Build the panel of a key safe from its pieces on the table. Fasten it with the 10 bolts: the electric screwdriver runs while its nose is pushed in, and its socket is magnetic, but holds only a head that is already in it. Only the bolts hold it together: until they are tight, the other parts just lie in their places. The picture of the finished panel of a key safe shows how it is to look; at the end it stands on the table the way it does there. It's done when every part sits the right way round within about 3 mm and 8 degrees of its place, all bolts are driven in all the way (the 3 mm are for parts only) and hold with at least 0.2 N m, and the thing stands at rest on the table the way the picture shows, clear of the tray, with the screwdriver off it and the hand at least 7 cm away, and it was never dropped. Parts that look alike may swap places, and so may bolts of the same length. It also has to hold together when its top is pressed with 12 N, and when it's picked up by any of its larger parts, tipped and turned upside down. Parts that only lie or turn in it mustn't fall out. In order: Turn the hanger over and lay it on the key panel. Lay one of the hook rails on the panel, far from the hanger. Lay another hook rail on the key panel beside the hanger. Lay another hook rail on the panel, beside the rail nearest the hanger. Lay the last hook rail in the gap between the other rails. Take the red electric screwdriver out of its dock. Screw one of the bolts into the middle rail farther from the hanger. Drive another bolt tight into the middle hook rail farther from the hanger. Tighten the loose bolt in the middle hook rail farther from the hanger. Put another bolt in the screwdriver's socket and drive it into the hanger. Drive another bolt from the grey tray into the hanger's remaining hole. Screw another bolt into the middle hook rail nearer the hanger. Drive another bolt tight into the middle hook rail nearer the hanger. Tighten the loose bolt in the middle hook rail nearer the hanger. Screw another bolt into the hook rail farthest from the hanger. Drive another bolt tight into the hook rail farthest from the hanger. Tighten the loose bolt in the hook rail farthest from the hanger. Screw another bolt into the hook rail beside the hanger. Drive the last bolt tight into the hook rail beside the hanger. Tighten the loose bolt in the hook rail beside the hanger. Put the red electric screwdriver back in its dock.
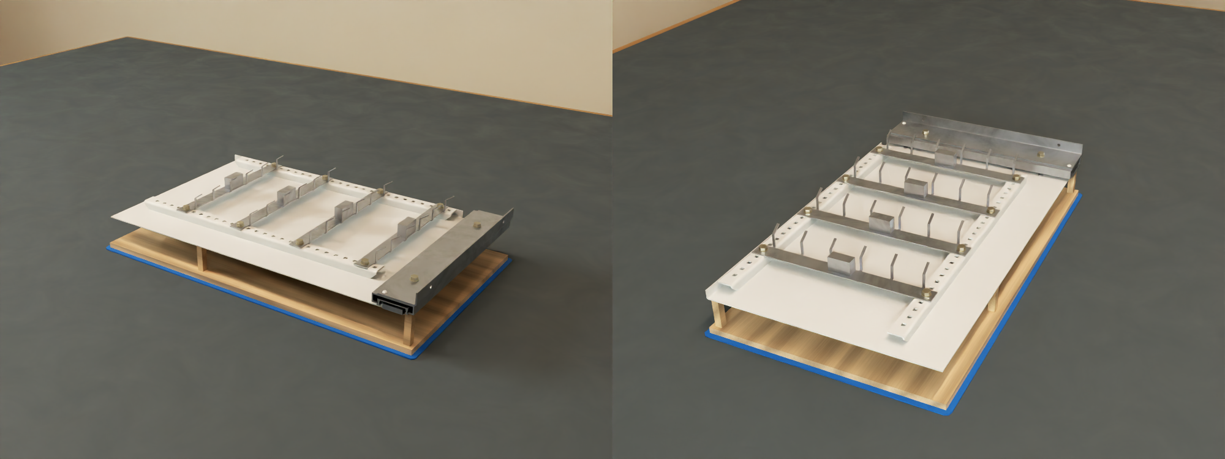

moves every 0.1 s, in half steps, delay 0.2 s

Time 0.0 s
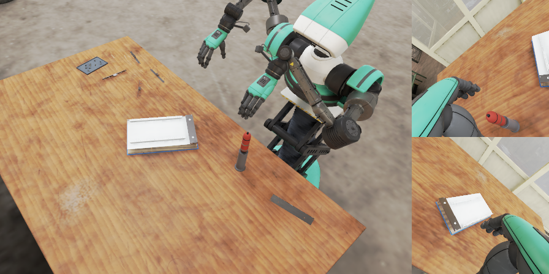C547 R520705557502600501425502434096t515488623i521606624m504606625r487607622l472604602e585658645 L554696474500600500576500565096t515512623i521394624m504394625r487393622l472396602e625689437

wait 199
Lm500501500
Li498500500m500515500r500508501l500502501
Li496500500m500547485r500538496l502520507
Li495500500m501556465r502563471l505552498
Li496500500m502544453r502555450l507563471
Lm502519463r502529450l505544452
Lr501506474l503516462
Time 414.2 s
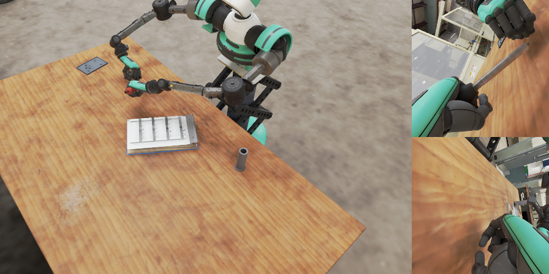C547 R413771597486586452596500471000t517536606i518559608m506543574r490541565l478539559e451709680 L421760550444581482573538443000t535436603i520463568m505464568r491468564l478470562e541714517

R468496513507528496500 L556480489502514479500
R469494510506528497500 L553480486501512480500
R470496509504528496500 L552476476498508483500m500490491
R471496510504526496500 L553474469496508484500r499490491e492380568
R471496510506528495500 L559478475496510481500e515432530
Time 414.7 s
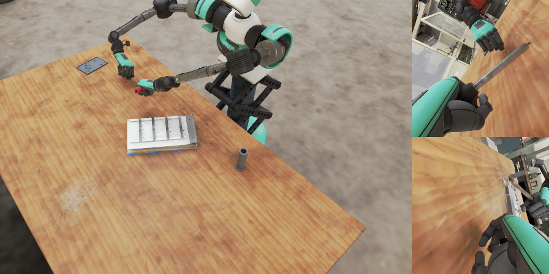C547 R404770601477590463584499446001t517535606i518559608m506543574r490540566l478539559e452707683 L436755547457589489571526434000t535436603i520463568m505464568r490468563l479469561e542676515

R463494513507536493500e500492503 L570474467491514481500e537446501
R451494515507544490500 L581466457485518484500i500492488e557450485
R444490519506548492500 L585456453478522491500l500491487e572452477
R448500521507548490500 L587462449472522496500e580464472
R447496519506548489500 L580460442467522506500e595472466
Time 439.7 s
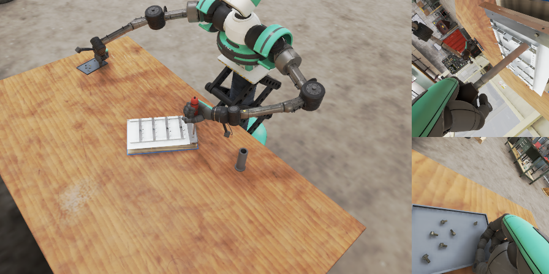C547 R364775637503600500470501595000t518539606i520552608m506544566r490542559l479540554e445706650 L485728487407511465533484407000t535436603i520462568m505464568r491468563l478469561e618703501

hold
R500496500t501503498
R500492500
R501484501i500497498
R501480501 Lr500490492
R501472501
R499468501
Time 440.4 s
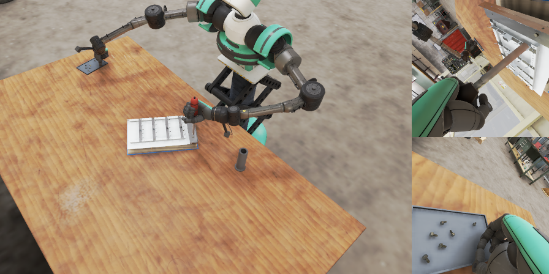C547 R365773636503600499470501595000t518539606i519552608m506544566r490542559l479540554e445705651 L485728487407511465533484407000t535436603i520462568m505464568r491468563l478469561e618703501

R499466501
R501470501 Lr499491491
R501480501
R501490501
hold
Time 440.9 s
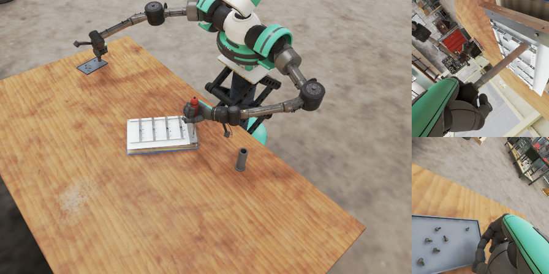C547 R364766637503600500470501595000t518539606i519552608m506544566r490542559l479540554e444702653 L485728487407511465533484407000t535436603i520462568m505464568r491467563l478469561e618703501

Lr498491492
hold
hold
Lm500490492
hold
hold
hold
Lr499491491
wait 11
Lm499490491
R501498501500498500500 L501496501l500492487
R506498497500488500500 L501494501
R513500491500474497500 L500490503
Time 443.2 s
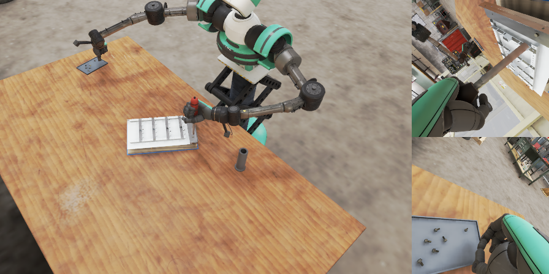C547 R364766637503600500470501595000t518539606i519552608m506544566r490542559l479540554e444701654 L485728487407511465533484407000t535436603i520462568m505464568r491468563l478469561e618703501

R519502485502456496500 L496488504501498499500
R525502482503444494500 L491488508504498499500
R528500480503438494500 L482490516508496500500m500490491
R529500478502436496500e512484563 L474492525513496499500
R528500477503436497500 L466494531516494499500
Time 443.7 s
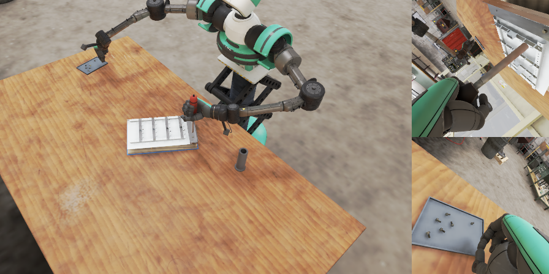C547 R369766633506600503441501581000t518539606i519552608m506544566r490542559l479540554e445700664 L484726488407512465534486407000t535436603i520462568m505464568r491468563l478469561e617703501

R528502477504436496500 L461498534517492501500
R529504478504436496500 L458502537518492502500
R529504478503436497500 L456506538520492501500
R531502477504436499500 L455506539520492501500
R529502476504436499500 L455504539520490501500
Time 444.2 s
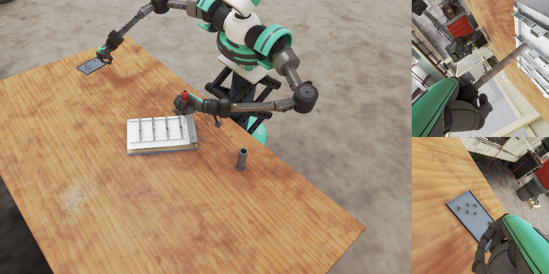C547 R376767628506599510407502536000t518539606i519552608m506544566r490542559l479540554e449698678 L474726496409516461539499408000t535436603i520462567m505464568r491468563l478469561e611705499

R529502478504436499500 L455508539521492499500
R528502480504436499500 L456508538521492499500r500490492
R529502478506436500500 L455510539521492499500
R529502478504436502500 L453514541520492498500
R530502480504436502500 L452516542519492496500m500490492
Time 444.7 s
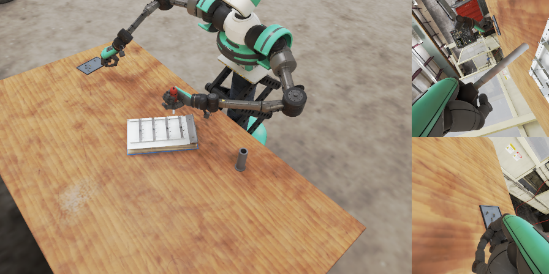C547 R383767622499599516402502481000t518539606i519552608m506544566r490542559l479540554e453697688 L463728505412523458546516413000t535436603i520462568m505464568r491468563l478469561e600709498

R530502480504436502500 L453512541519494496500
R530502480503436503500 L453514541520494495500r499491491
R529502478503436503500 L453514538520494495500
R530502480503436503500 L455514537520494495500r498491491
R530502480503436503500 L456516538519494494500
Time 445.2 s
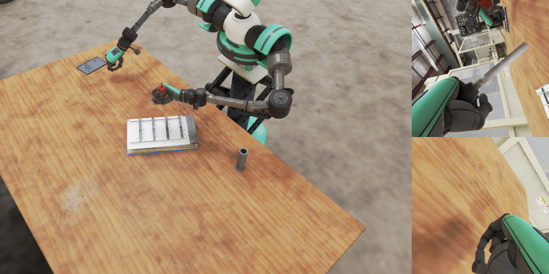C547 R390768616487598517427502431000t518539606i519552608m506544566r490542559l479540554e457697694 L450733515416533458552529419000t535436603i520462568m506464568r491467563l478469561e587713498

R530502480501436504500t500503499 L456516538519494494500
R530502480501436504500 L456516541517494495500
R532502481501436504500 L458520540516494493500
R532502481501436504500 L459524538517496492500
R532502481500434506500 L458524534517496492500
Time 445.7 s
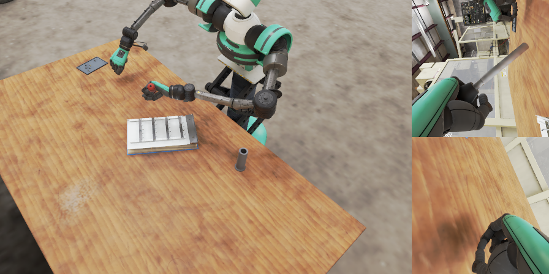C547 R398769611476597509475503403000t518539606i519552608m506544566r490542559l479540554e459696697 L439738525419543459557539428000t535436603i520462568m506464568r491468563l478469561e573716501

R530504480498434504500e489498485 L459526535516496491500
R529506481498436504500 L458524534514496492500
R526502481498436504500 L456524535514496492500l501491487
R527504483498434504500 L458526537516496491500
R526500481497434506500 L458526537515496489500
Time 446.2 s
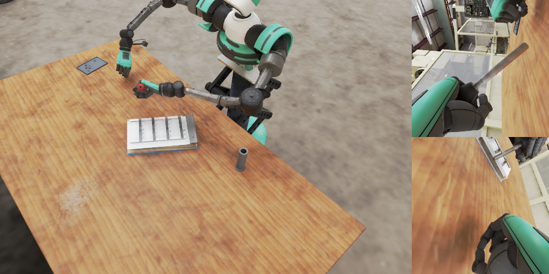C547 R405770605471595493530502405000t518539606i519552608m506544566r490542559l479540554e458696695 L428745534424554463563544436000t535436603i520462568m506464568r491468563l478469561e560719507

R526500481497434506500 L459526533513496491500
R527502483496436504500e479504462 L461526534513498491500
R526502484496436504500 L462526533513498491500
R525502482496436504500 L459526533513498491500
R526504481497434503500 L461528531513496491500
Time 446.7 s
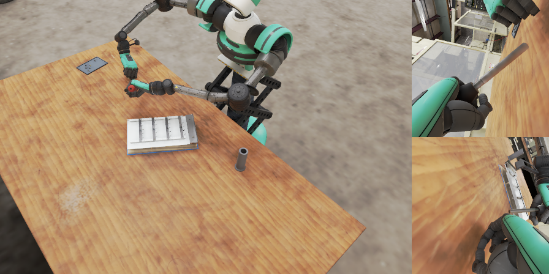C547 R411770601475594476573502432000t518539606i519552608m506544566r490542559l479540554e453699687 L418752542430563467568546442000t535436603i520462568m506464568r491468563l478469561e548720515

R525504480496436501500 L462528533513498491500
R523506481496440501500 L472524532509498492500
R520510484496448501500e483506447 L482520531506498495500l500492487
R513514488499468501500 L490518531504498496500
R506514495500488500500 L495516527
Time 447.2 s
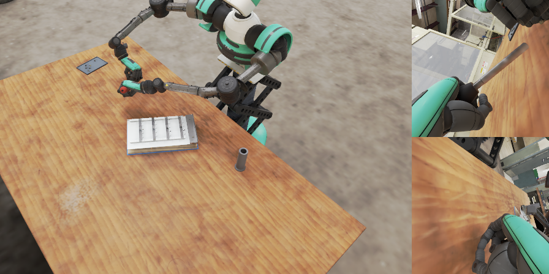C547 R418772595492592461599502485000t518539606i519552608m506544566r490542559l479540554e448702675 L408761551436572473573546449000t535436603i520462568m506464568r491468563l478469561e537720526

L498512524501500499500
L499512520
L502508517
L502504511
L502502511m499490491r499490492
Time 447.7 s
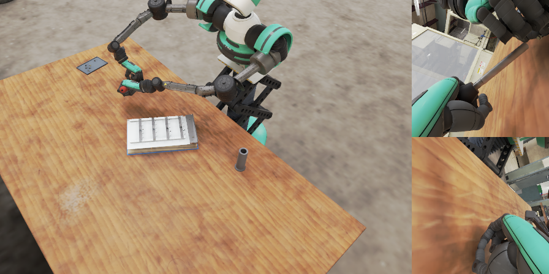C547 R419774594496592460600502495000t518539606i519552608m506544566r490542559l479540554e447702670 L407765557437574474574545450000t535436603i520462568m506464568r491468563l478469561e534722531

L501502513
hold
L500498503m500490491
hold
hold
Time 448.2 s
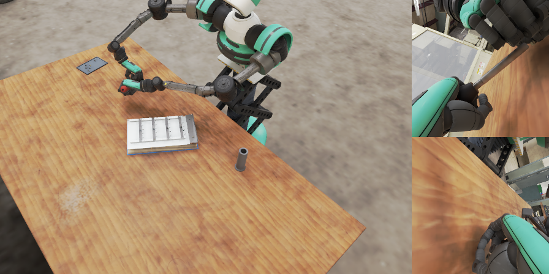C547 R419774594496592460600502495000t518539606i519552608m506544566r490542559l479540554e447702670 L407766559437573474574545450000t535436603i520462568m505464568r491467563l478469561e534724533

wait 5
Lr499491491
hold
hold
Rt501504498 L503498500
Rt501505497i501495497m500500499r500501499l500501499 L504502502
Rm500500498r500501498l500501498 L507504502
L505504506
Rm500501498r500501498 L504502507
L501502510m500490492
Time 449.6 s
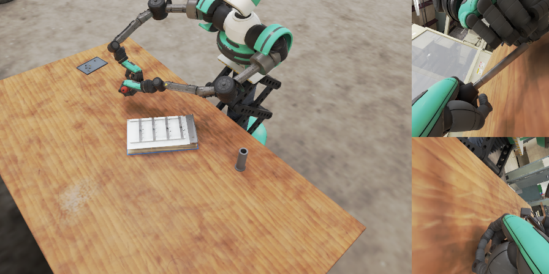C547 R419774594496592460600502495000t518540606i519552608m506544565r490543558l478541552e447702670 L408767559437573474574545450000t535436603i520462567m505464568r491468563l478469561e535725533

Rl500500499 L503504509
Rm500500499 L501504507
Rt500506497 L501506510
L500504508
L503504509
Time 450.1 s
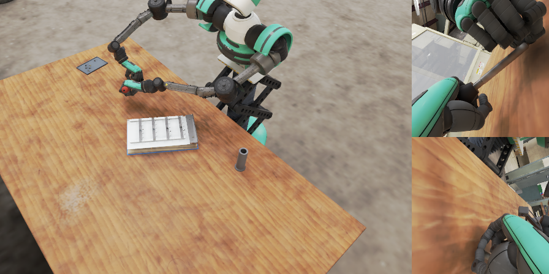C547 R419774594496592460600502495000t519539606i519552608m506545563r490543556l478541551e447702670 L408768561437574474574546450000t535436603i520462568m506464568r491468563l478469561e535726534

Rt499505497 L503504509
L502504511
R500496497491494505500 L501504510
R500496497481488509500
R500496497476488509500
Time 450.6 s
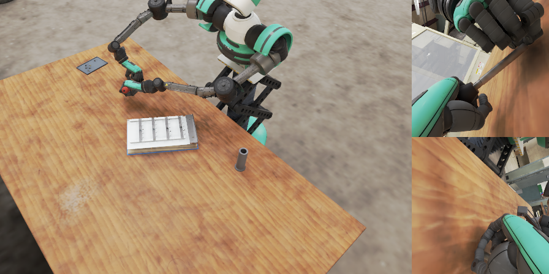C547 R419774595496592460600502495000t520540606i519552608m506545563r490543556l478541551e447702670 L408769562438574475574546451000t535436603i520462568m506464568r491468563l478469561e535727535

R500494497474492505500 L503500509
R502494496483506497500t498505497
R500494494491518487500
R500494494496516487500 L503498506
R500494494497508494500 L503498503
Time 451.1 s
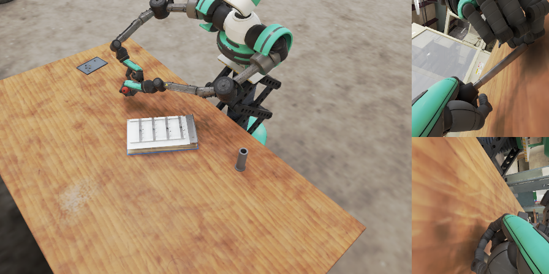C547 R419774595494584446600505497000t520540606i519552608m506545563r490543556l478541551e448703675 L408770562438574475574546451000t535436603i520462567m506464568r491468563l478469561e534727535

L501496501
L501494499
L503492497
Rt498504497i501496498 L503492497
Rm500500501r500499500l500500501 L503494497
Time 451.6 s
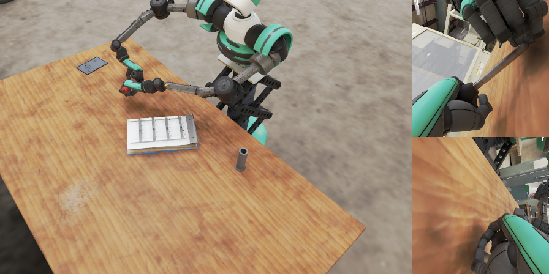C547 R419774594495583445600500491000t520540606i519552608m506545563r490543556l478541551e449704676 L408769562437574475574546451000t535436603i520462568m506464568r491468563l478469561e535727535

Rr500499501
hold
Rt498503498i500497498
Rm500499502l501500501
Rr500500501 Lm499490491
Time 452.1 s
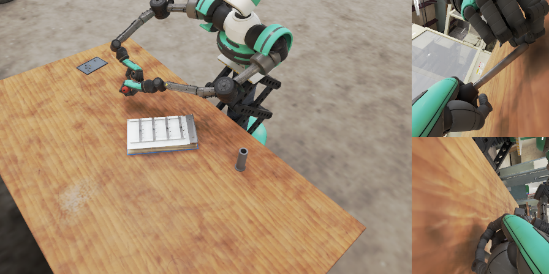C547 R419774594495583445600500491000t519540606i520552608m506545563r490542557l478541552e449704676 L408768561437574474574546450000t535436603i520462568m506464568r491468563l478469561e535726534

L500496500
Rt499502499i501498499 L501496499
Ri500498499m500500501r500499501l500499501 L502494496r499490492
Rt499501499m500500502r500499502l500499502 L502494493
Rm500500503 L500490489
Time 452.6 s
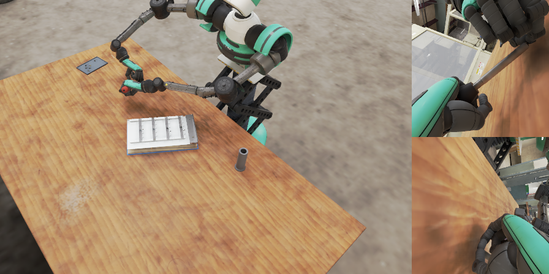C547 R419774594495583445600500491000t518540606i519552608m506544565r490542558l479541553e449704676 L408768561437574474574546450000t535436603i520462567m505464568r491468563l478469561e535726534

Ri500499499m500500503r500499502l501499502 L499490487
L500490489
Ri500499500m500500502r500500502l500500502 L500494492
hold
R500500500t500501500m500500502l500500501 L501496499m500490492
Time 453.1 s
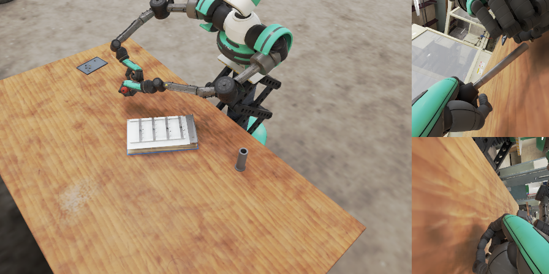C547 R419774594495583445600500491000t517539606i519552608m506544569r490541561l479540555e449704676 L408766558437573474574546450000t535436603i520462568m505464568r491467563l478469561e535725532

hold
Rr500499501
hold
Lr499491491
Rl500500501
hold
R501498499506500500500
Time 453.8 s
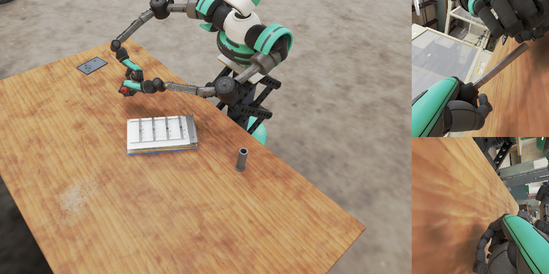C547 R419774594495583445600500491000t517540606i519552608m507544570r490540563l479540557e449704676 L408766558437573474574546450000t535436603i520462568m505464568r491468563l478469561e535724532

R501498499514498500500t501501500
R501498499521496502500
R500498500524496502500
R500498500521496502500 Lm500490491
Rt500501499
hold
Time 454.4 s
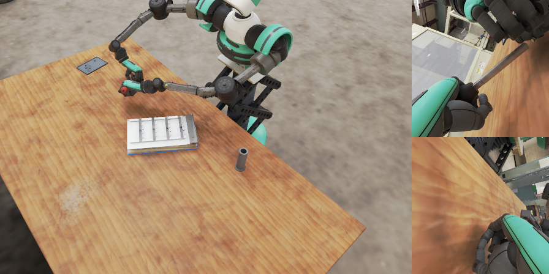C547 R419774594495589455600502494000t518540606i519552608m507544570r490540563l479540557e447703672 L408766558437573474574545450000t535436603i520462568m505464568r491468563l478469561e535724532

R501498501
Lr498491492
hold
hold
hold
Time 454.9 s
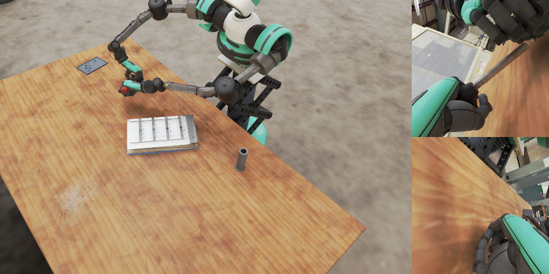C547 R419774594495592460600503495000t518540606i519552608m507544570r490540563l479540557e447703670 L408766558437573474574546450000t535436603i520462567m506464568r490468563l478469561e535724532

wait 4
Rt500502499i500498498 L501498501r499491491
Rt501504498i501495497m500500499r500501499l500500499 L500504506
Rt501505497m500500497r500500497l501501498 L498508513
Ri501494497 L500508514m500490492l501491488
Rm500500497r500500497l501501498 L501504513
Rm500500497r500500497l500500498 L501504510
Rm500500497l500500498 L500504508r499490492
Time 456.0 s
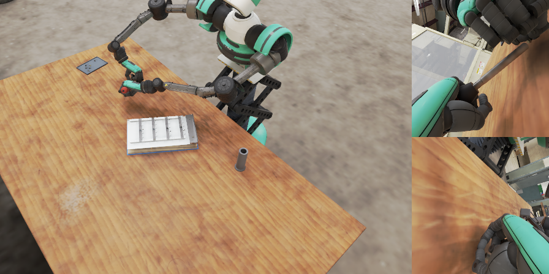C547 R419774594495592460600503495000t518540606i519552608m507544568r490541561l479540556e447703670 L408768559437573474574546450000t535436603i520462567m506464568r491468563l478469561e535726533

Rm500500497r500501497l500500498 L501504507
R501496499m500501498l500501498 L501504507
Rm500501498 L501504510
R500496497500500500500r499501499l500501498 L501504510l500492487
L501506513
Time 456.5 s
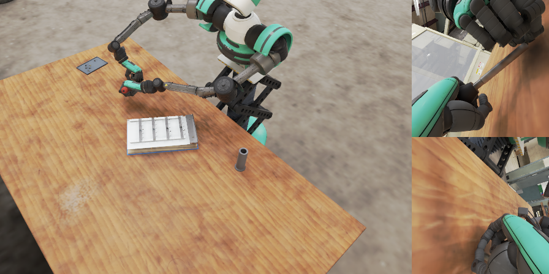C547 R419774595495592460600503495000t519539606i519551608m507544564r491541557l479541553e447703671 L408769561437574474574546450000t535436603i520462568m506464568r491467563l479469561e534727535

Rt498506497r499501499 L502506514
R502494496490494504500r500501499 L502504514
R502494496480488508500 L502502511
R502494496476488509500r500501500 Lm499490491
R500494494474494505500 Lr499491491
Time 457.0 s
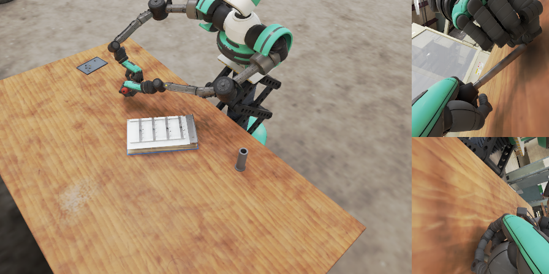C547 R419775595496592460600503495000t520539606i519551608m507545563r490542556l478542551e447703671 L408770562438574475574546451000t535436603i520462568m506464568r491467563l478469561e534727536

R500494494482506495500
R499494493492518488500
R499492493496516490500 L503500506
R500494494499508496500 L503498503
Rt498505497i501496497m500500501r500500501l500500501 L503496500
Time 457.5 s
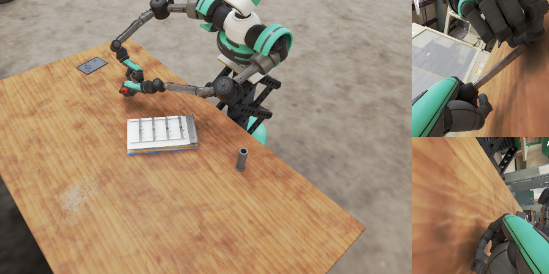C547 R419775595495584445600503495000t520540607i519551608m507545563r490543556l478542551e449705676 L408770562438574476574546451000t535436603i520462567m505464568r491468563l478469561e534727536

Rm500500502r500499502l500499502 L503494497
Rm500500503 L503492497
Ri501497499r500499502l501499502 L502494496
Rt500505497 Lm500490492
Ri501496498 L500496500
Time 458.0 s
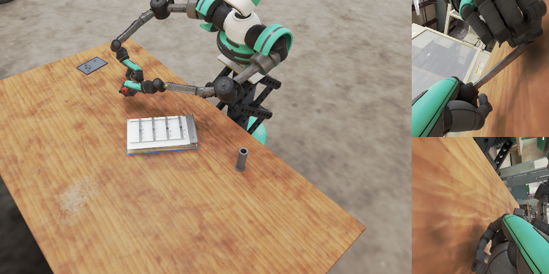C547 R419774594495583445600501491000t518539607i520550607m507545564r490542558l478541552e449705676 L408769561437574475574546451000t535436603i520462567m505464568r491468563l478469561e535727535

Rt500505497m500500499r500500499l500500499
Rt500506497i500495497r500501498l500501499
Rm500500498l500501498
Rt500505498i500497498
Rt500504498 L500496500
Rt500503499i500498499m500500501r500500501l500499501 L500496497
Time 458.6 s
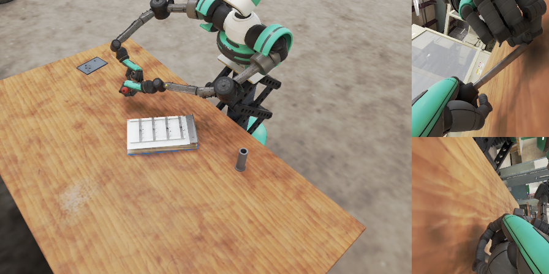C547 R419774594495583445600501491000t518540606i519550607m507545565r490543557l478541552e449705676 L408769561437574474574545450000t535436603i520462568m505464568r491468563l478469561e535727535

Ri500498499m500499502r500499502l501499502 L500494494
Rt500502499i500499499m500499503r500499503l501499503 L500492492
Ri500499499m500499503 L500490489
Rm500500503r500499502l500499502 L500490489m500490491
Rm500500503r500499502 L500492489
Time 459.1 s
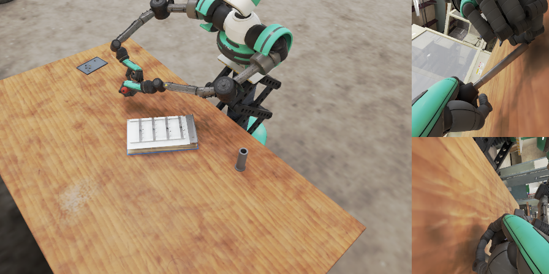C547 R419774594495583445600501491000t518541607i519550608m507544566r490542559l479541553e449705676 L408768560437573474574545450000t535436603i520462568m505464568r491468563l478469561e535726534

Rt500501499l500500502 L502496493
Rm499500502r500500502 L502496496
Rl500500501
Ri500499500
Rm500500501
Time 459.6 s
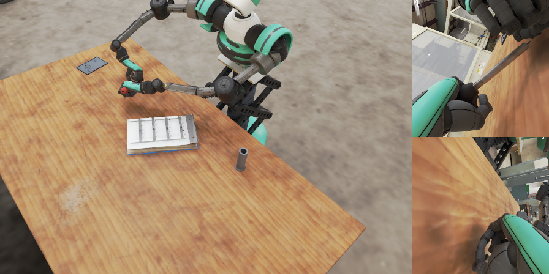C547 R419774594495583445600501491000t518541606i519551607m507543569r490541562l479540556e449705676 L408767558437573474574546450000t535436603i520462568m506464568r491468563l478469561e535725533

hold
Rl501500501
hold
hold
hold
hold
hold
Ll500492487
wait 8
Lm500490492
hold
hold
Rt500500499i500501500m500500501r500500501 L502494496
R501496501t500497500i500505500m500500502r500500502l500500501 L500488489
Rt500495500i499508500r500499503l500500502 L503464483501502499500
R501496501m500500502r500500502 L509436483502504496500
R503496503m500500502r500499502 L515412486502506493500e498408445
R503494503l500499501e499492501 L516400488502506490500
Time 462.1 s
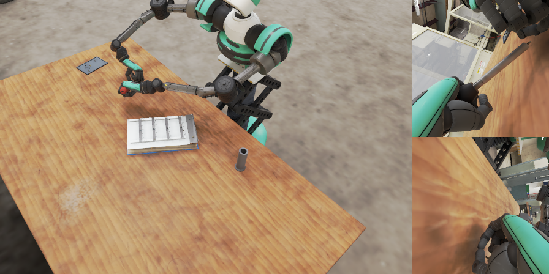C547 R419774594495583445600501491000t518539606i519553607m506543572r490541564l479540558e449705676 L407766556437573474574545450000t535436603i520462568m506464568r491468563l478469561e535723531

R501496504t500499500 L517394489502506490500
R500494503 L519390491502506490500
R501498504 L519394494503506489500
R500496503 L517392495503506489500
R501494504 L516390493502506490500e512378508
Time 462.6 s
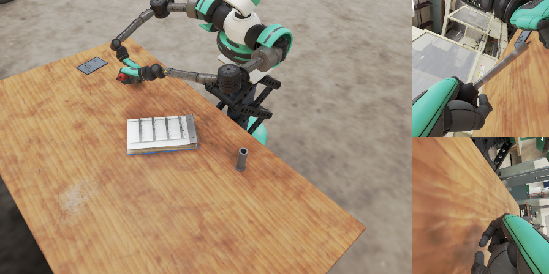C547 R419773595495583445600501491001t518535606i518559608m506543574r490540566l479539560e449703677 L411741553440577478573542446000t535436603i520462568m506464568r491468563l478469561e535698520

R501490504 L519390491500506489500m499490491e517406506
R501488504 L519390491500506489500l501491487
R500486506 L519392494502506490500
R500486506 L517392492502506490500
R500488506 L517392489502508490500e507480502
